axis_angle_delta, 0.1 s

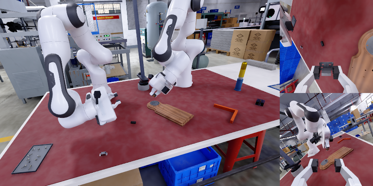R 454 -279 184, -1 96 27, 88 14 -45, 33. L 409 -60 145, -1 -69 -72, -49 63 -60, 26. Camera 1099 -321 519, -87 22 -44, 28 96 -6

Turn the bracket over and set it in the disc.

right position: -0.3 -1.2 0.1; rotation: 0.52 -0.25 0.81 0.4
left position: -3.3 1.4 -2.0; rotation: 1.00 -0.06 -0.03 15.1; gripper: 0.0
